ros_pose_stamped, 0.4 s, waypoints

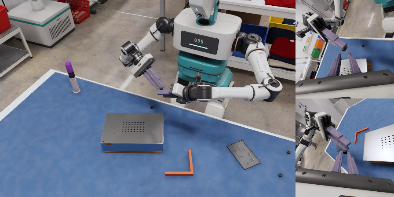R 423 -82 258, 23 83 -51, 36 -56 -74, 17. L 459 -54 254, -20 -83 -53, -51 54 -67, 27. Base. Camera 1268 360 1111, -61 -38 -70, -49 87 -5
right_pose: {position: {x: 0.4234, y: -0.0816, z: 0.2584}, orientation: {x: -0.862, y: -0.110, z: -0.192, w: 0.456}}
right_gripper: {position: 0.0166}
left_pose: {position: {x: 0.4589, y: -0.0536, z: 0.2541}, orientation: {x: 0.190, y: -0.853, z: 0.438, w: 0.212}}
left_gripper: {position: 0.0273}
base: {forward: 0.0000, left: 0.0000, turn_left: 0.000}

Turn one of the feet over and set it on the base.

right_pose: {position: {x: 0.4235, y: -0.0815, z: 0.2586}, orientation: {x: -0.862, y: -0.108, z: -0.192, w: 0.457}}
right_gripper: {position: 0.0117}
left_pose: {position: {x: 0.4475, y: -0.0626, z: 0.2560}, orientation: {x: 0.190, y: -0.853, z: 0.438, w: 0.212}}
base: {forward: -0.0001, left: 0.0001, turn_left: 0.000}
